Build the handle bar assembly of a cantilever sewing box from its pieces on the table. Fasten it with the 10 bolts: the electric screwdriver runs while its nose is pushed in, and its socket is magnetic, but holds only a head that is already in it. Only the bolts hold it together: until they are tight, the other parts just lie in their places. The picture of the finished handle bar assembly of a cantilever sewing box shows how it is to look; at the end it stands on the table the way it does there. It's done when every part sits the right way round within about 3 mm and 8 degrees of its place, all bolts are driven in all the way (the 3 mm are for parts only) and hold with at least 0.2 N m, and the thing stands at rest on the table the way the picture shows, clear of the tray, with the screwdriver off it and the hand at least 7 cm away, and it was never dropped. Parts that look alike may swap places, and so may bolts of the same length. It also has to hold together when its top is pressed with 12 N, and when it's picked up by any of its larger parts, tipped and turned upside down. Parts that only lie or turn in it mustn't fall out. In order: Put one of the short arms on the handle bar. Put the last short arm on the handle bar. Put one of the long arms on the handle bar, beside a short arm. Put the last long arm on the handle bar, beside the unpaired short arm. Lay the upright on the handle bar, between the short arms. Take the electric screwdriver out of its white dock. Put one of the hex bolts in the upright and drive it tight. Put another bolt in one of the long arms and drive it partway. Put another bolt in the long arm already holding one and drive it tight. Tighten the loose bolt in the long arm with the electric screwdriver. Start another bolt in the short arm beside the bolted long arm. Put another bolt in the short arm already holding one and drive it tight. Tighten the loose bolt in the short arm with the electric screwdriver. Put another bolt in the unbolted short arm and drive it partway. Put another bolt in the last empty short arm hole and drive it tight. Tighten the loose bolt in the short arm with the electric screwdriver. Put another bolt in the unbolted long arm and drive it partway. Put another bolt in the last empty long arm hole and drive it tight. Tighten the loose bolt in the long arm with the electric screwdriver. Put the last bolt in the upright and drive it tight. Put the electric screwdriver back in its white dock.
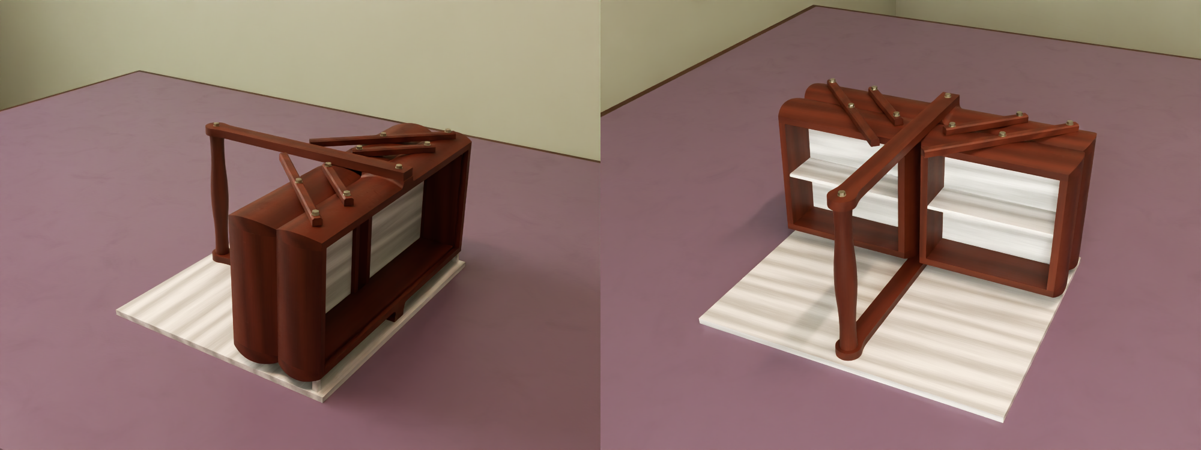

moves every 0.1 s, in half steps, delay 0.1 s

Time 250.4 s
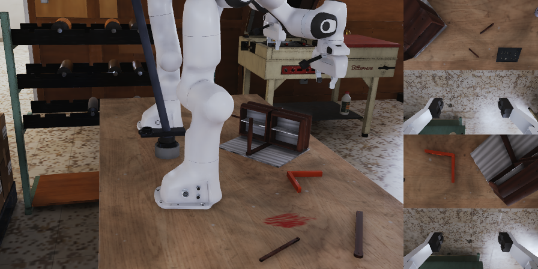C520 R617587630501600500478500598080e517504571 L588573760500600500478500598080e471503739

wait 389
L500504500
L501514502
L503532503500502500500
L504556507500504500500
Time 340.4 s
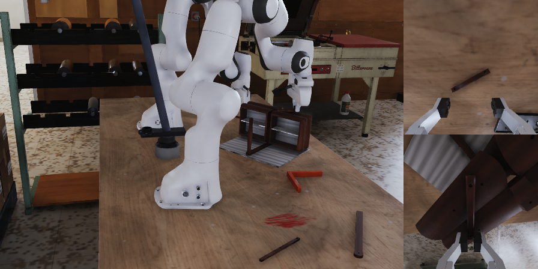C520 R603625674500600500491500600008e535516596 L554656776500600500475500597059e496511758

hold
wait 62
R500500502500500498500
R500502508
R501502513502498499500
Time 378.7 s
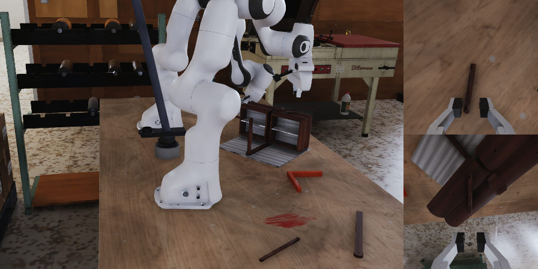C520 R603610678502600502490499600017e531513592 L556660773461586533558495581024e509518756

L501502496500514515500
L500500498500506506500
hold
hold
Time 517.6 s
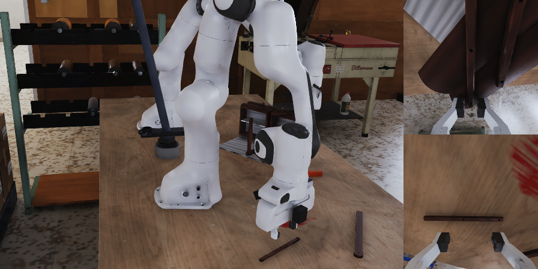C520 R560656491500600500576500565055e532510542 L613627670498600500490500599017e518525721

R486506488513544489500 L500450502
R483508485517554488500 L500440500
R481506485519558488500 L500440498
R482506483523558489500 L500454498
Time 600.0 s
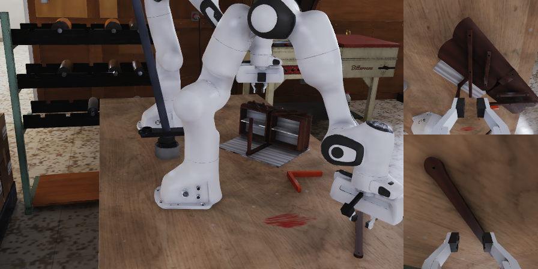C520 R618658507499600500430500571033e550520540 L565611690502600499600498506016e465503725

R495518486500444500500
R497516489500454500500
R498510491500468500500
R499506496500482498500
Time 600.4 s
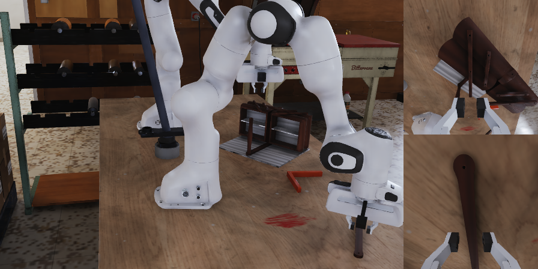C520 R617662505499600500408500539033e551522535 L565611690502600499600498506016e465503725

R500502498500492498500
R500500500
hold
hold
hold
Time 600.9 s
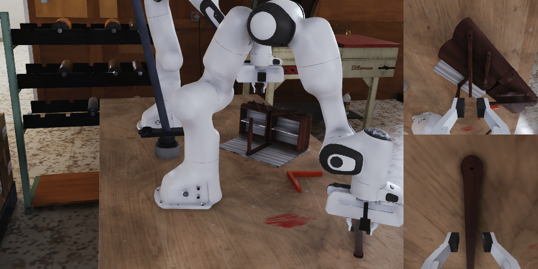C520 R617662504500600500406500534033e551523534 L565611690502600499600498506016e465503725

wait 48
R500502500
R500506500
R499508498
R499508498
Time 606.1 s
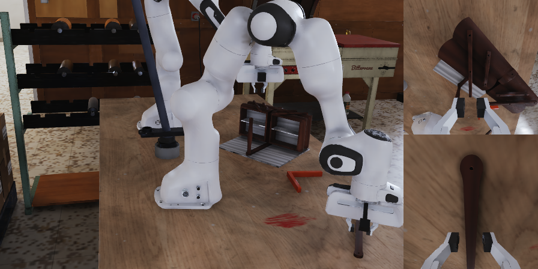C520 R617663504500600500406500534033e551523534 L565611690502600499600498506016e465503725

R499510498
R500510500
R500510500
R500506500
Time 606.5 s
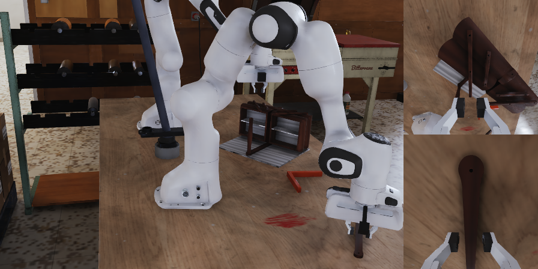C520 R617665504500600500406500534033e552524533 L565611690502600499600498506016e465503725

R498506500
R500504500
R500504502
R500504502
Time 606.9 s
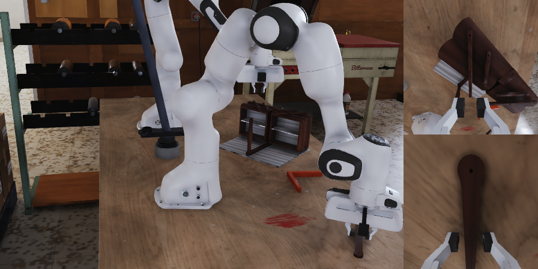C520 R616666504500600500406500534033e553525532 L565611690502600499600498506016e465503725

R500504500
hold
R500502500
hold
R500502500
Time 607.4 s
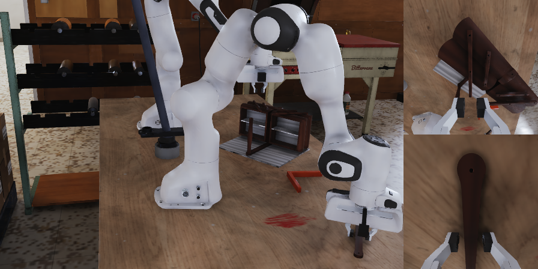C520 R617667504500600500406500534033e553526532 L565611690502600499600498506016e465503725

R502502500
hold
R500502500
hold
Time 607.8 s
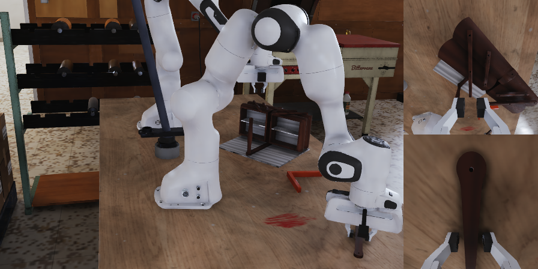C520 R617667504500600500406500534033e554526532 L565611690502600499600498506016e465503725

hold
hold
Re494500490
hold
hold
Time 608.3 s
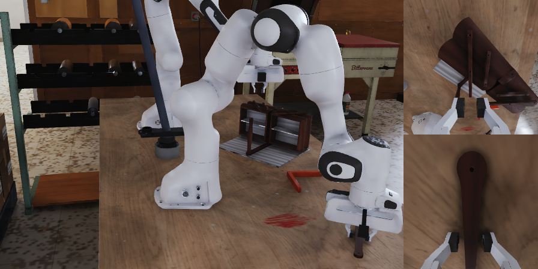C520 R617667504500600500406500534033e553526531 L565611690502600499600498506016e465503725

R500500502500500500500
R500500500
hold
hold
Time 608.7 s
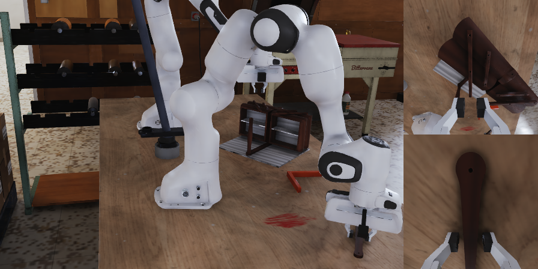C520 R617667504500600500406500534033e553526531 L565611690502600499600498506016e465503725

hold
hold
R500500500500500500467
hold
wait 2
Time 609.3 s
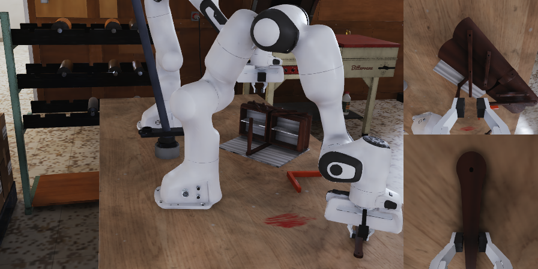C520 R617667504500600500406500534018e553526531 L565611690502600499600498506016e465503725

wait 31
R500494500 L499498504
R500482500 L497494514
R499464504 L495488530
R499442512 L490482549
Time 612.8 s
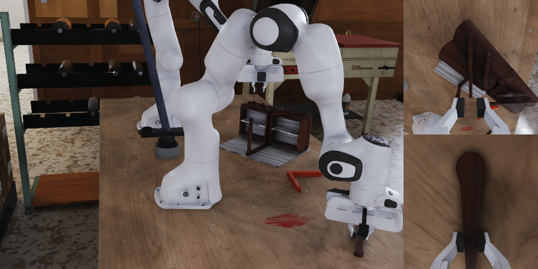C520 R617666504500600500406500534017e552525531 L565610691502600499600498506016e464503725

R496432532 L483476566
R486444563500502500500 L480468580
R475460591500504502500 L480464588
R471466600500504502500 L479462590500498500500
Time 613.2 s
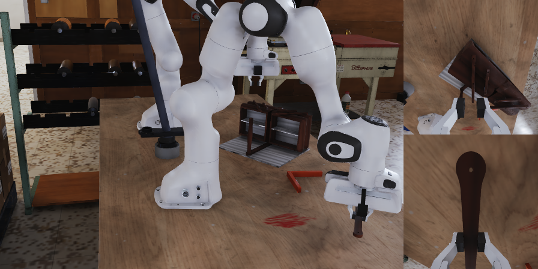C520 R616655509501600500406501534017e544517538 L562606702502600498600498506016e454504725

R473466600500504500500 L481464584
R473468600502506500500 L484470572
R475470601501508502500 L488478555502500500500
R476470603500506502500 L493486535
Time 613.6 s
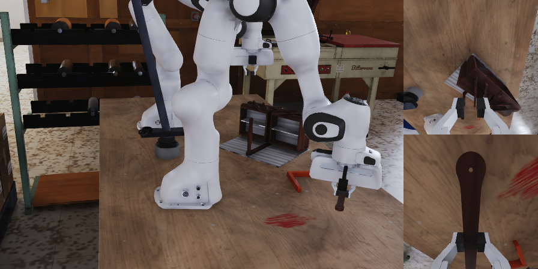C520 R609647532501600499408501539017e536509550 L558598722503600497600498507016e444506725

R478470604500506500500 L497490520
R482470605502506500500
R486470606502506500500
R492468605500506500500
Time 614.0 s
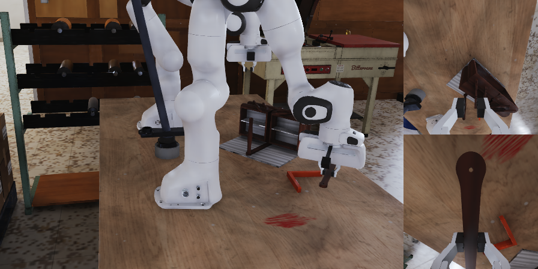C520 R604640554501600499410501544017e526505560 L557595727502600498600498507016e441507725

R492466605500506500500
R489468602501506502500
R483468601502506500500
R479468600502508500500
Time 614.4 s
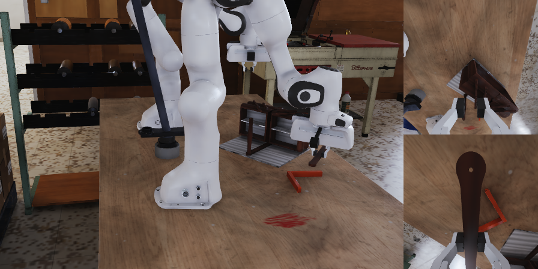C520 R602633576500600499412501548017e517504568 L557595727502600498600498507016e442507725

R473466598500506500500
R466468595502506500500
R460468595502506500500
R456466594502506500500e446504519
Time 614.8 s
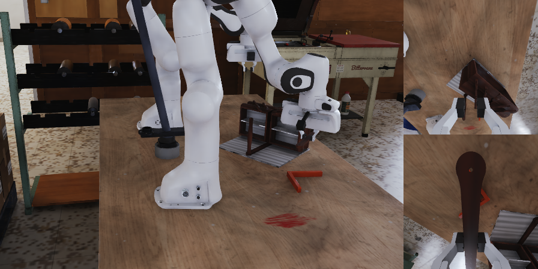C520 R596627597501600499415501553017e507503572 L557596727502600498600498507016e442507725

R456466594500506500500
R458468594500506500500
R459472597501506502500
R460474599501506502500
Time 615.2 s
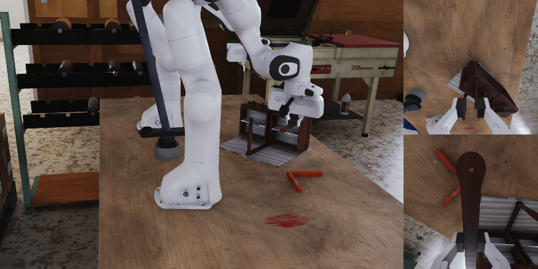C520 R588621614501600499418501557017e497504575 L557596727502600498600498507016e442507725

R460480601502508500500
R464486602500506500500
R468492603502506500500
R471498606502504500500
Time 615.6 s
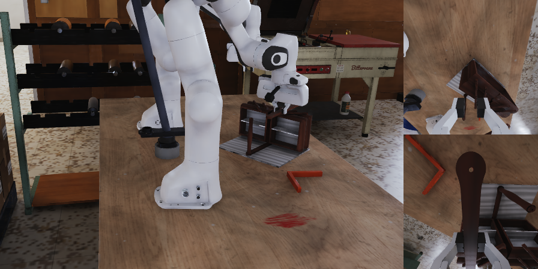C520 R578616638501600499422501562017e496504577 L557595727502600498600498507016e442507725

R472506602502502500500
R476516587502502500500
R484524562
R494532532
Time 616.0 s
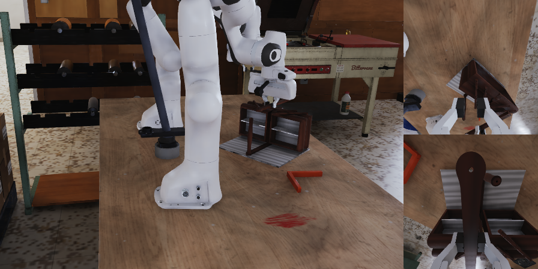C520 R572617658501600499424501565017e509504579 L557595727502600498600498507016e442507725

R501534511
R503528503
R504516501
R502506500
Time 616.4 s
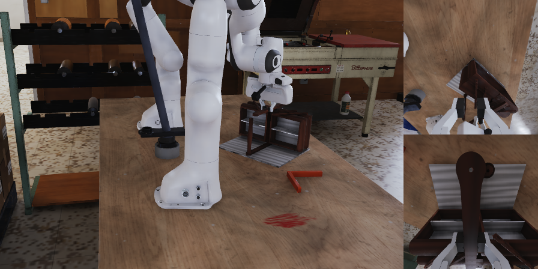C520 R571623662500600500424500565017e520506579 L557596727502600498600498507016e442507725

hold
R500500500
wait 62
R497502503
R492502506
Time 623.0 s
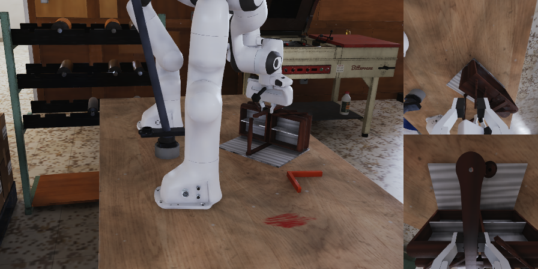C520 R571624662500600500424500565017e521506579 L557596727502600498600498507016e442507725

R487502509
R486502513500500498500
R486502513
R487502509
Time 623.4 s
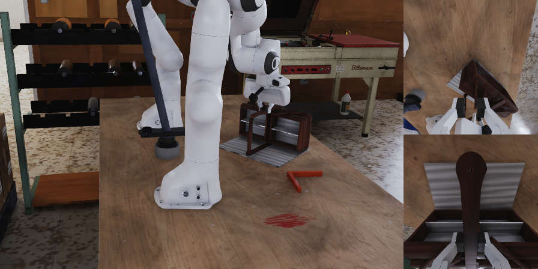C520 R569624665501600500424501565017e522506580 L557596727502600498600498507016e442507725

R492504506
R498508501
R500508500
R500508500
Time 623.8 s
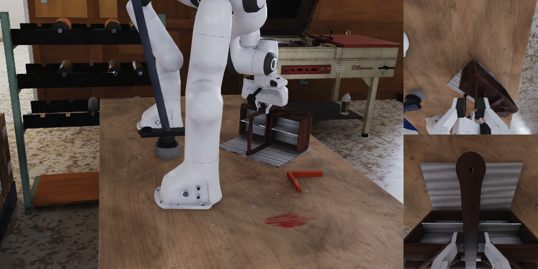C520 R567626665501600500424501565017e523506580 L557596727502600498600498507016e442507725

R500506500
R500506500
R500506500
hold
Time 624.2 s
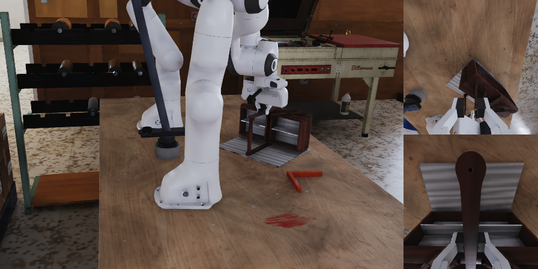C520 R567626666501600500424501565017e524507580 L557595727502600498600498507016e442507725

R500506500
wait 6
Re496500507
hold
hold
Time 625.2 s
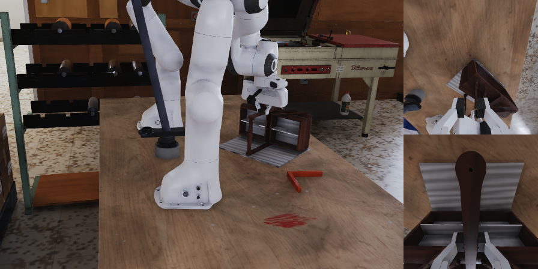C520 R567627666501600500424501565017e524507581 L557595727502600498600498507016e442507725

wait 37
R502506499
hold
R502506500
hold
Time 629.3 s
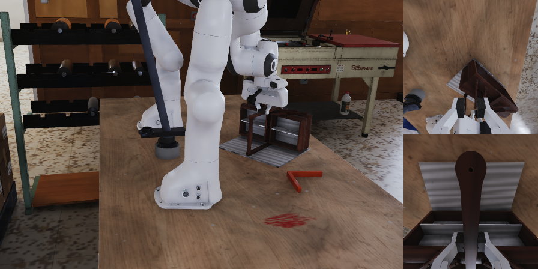C520 R568627666501600500424501565017e523507581 L557595727502600498600498507016e442507725

R500506502
R498506501
hold
R496506499
R497506497
hold
R497506495
hold
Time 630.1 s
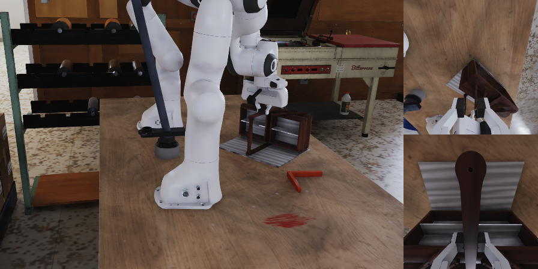C520 R567627666501600500424501565017e523507581 L557595727502600498600498507016e442507725

R499506496
R501506496
R503506497
hold
R502506499
R502506500
hold
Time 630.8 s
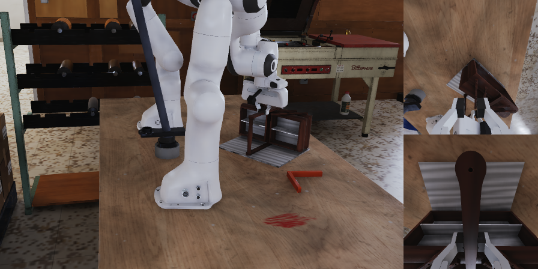C520 R568627666501600500424501565017e523507581 L557595727502600498600498507016e442507725

hold
R500508500
hold
R498510500
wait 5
Re495502511
hold
hold
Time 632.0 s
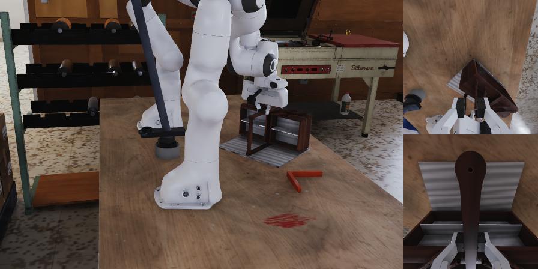C520 R568627666501600500424501565017e522507582 L557595727502600498600498507016e442507725

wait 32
R500510500
R502510500
hold
hold
R501510502
R500510502
hold
R498510501
R496510501
R496510499
hold
R497510497
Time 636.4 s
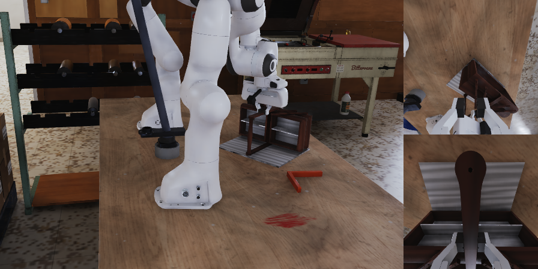C520 R567627666501600500424501565017e522507582 L557595727502600498600498507016e442507725

R499510496
hold
R501506496
R503506497
R504506499
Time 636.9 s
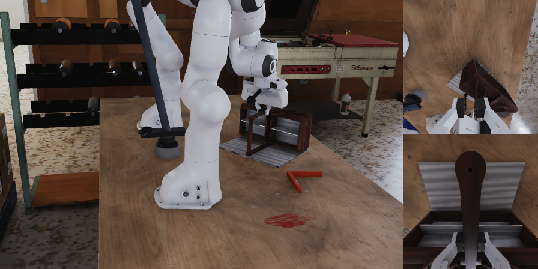C520 R567627666502600501424501564017e522507582 L557595727502600498600498507016e442507725

hold
R504506501
R501506502
hold
R500508500
hold
R500510500
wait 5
Re500502508
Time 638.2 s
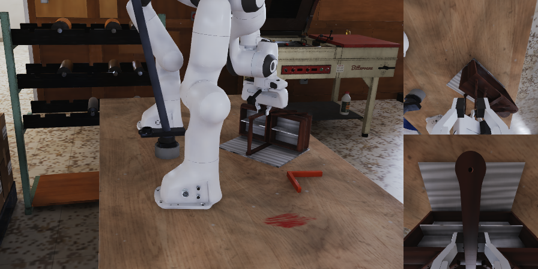C520 R568627666501600500424501565017e522507582 L557595727502600498600498507016e442507725

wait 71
R500506500
R500504500
R500502500
R500502500500500500514
R500502500500500500510
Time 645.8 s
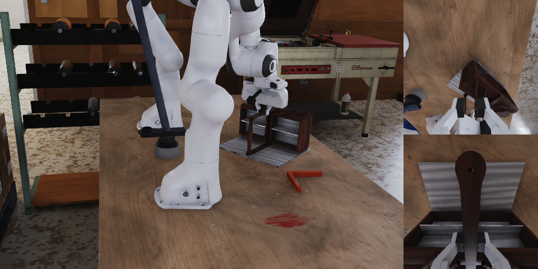C520 R568627666501600500424501565017e521507583 L557596727502600498600498507016e442507725

hold
hold
hold
hold
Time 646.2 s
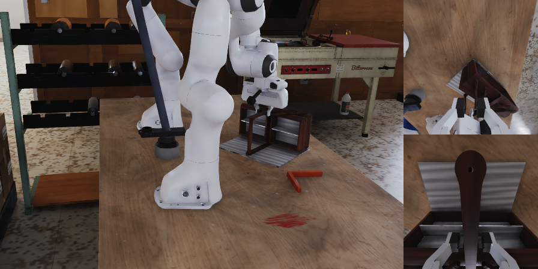C520 R568628666501600500424501565031e521507583 L557596727502600498600498507016e442507725

hold
hold
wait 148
L499502506501500502500
L500506515505498505500
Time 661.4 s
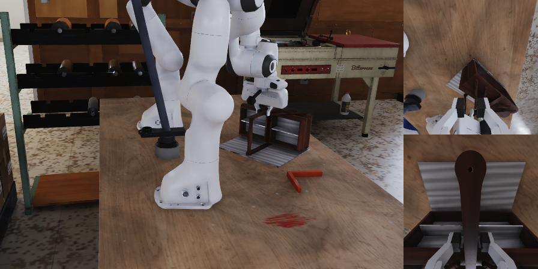C520 R568627666501600500424501565027e521507583 L557596727502600498600498507016e442507725

L503512528510494509500
L507518545517490515500
L508526566526486521500
L508534582534484527500
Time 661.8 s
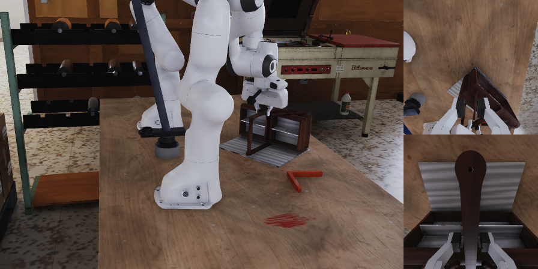C520 R568627666501600500424501565027e521507583 L558598735494600508599506512016e447505725

L508536593540482531540
L507536597542482529540
L500534599545484528540
L493534599547484528532
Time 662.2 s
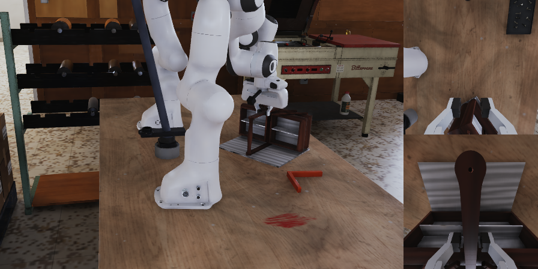C520 R567627666501600500424501565027e521507583 L559605751473592529595519527028e466503728

L487534600547484526500
L481534598549486527500
L474534596549488525500
L466536593550490523500
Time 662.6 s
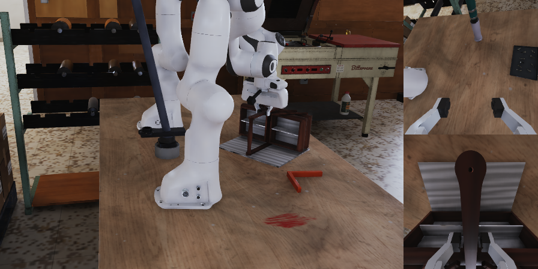C520 R568627666501600500424501565027e521507583 L556613775450568554585525547060e484505738

L460534591552492523500
L460534587552492523500
L462536585552494523500e577550563
L464540586552496523500
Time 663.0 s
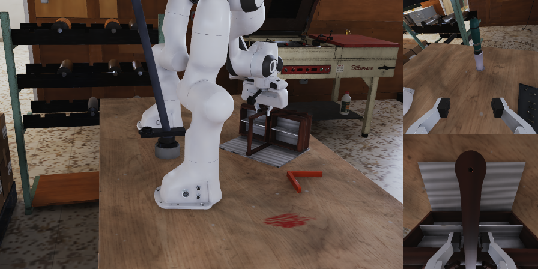C520 R568627666501600500424501565027e521507583 L548620794437536568577518561060e499511750

L466540586550498523500
L468534585548500520500
L475528576545500520500
L480522561537502516500
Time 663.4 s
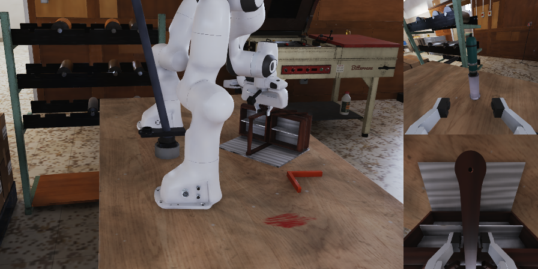C520 R567627666501600500424501565027e521507583 L542626810432506573574508567060e515524762

L487516544526504511500
L491510529516502508500
L497506514509502506500
L499502504
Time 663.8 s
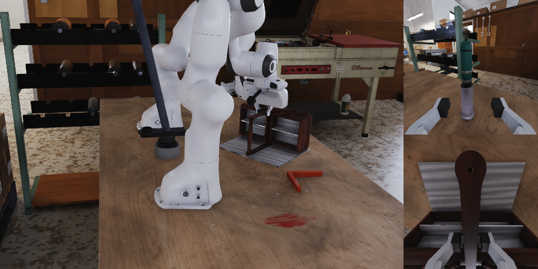C520 R568627666501600500424501565027e521507583 L538630820433484573574500568060e522534767

hold
hold
L500500500
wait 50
L497500503
L488500507
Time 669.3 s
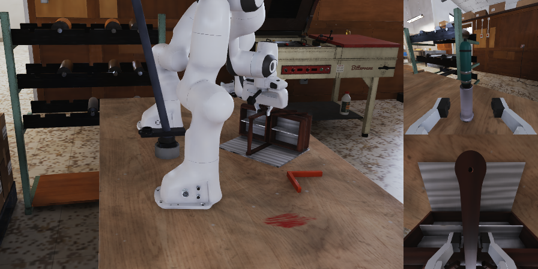C520 R568627666501600500424501565027e521507583 L538630820434483573574500567060e523535767

L475498516
L465498526
L457498532
L452500535
